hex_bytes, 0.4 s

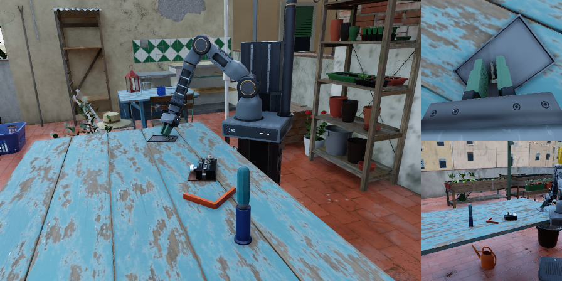R -261 478 1545, -37 79 -50, -80 1 60, 17. Base. Camera 1277, -1 32 95, 100 3 0

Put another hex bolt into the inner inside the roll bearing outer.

7CB82876E7ECB4F7F2D23800800800
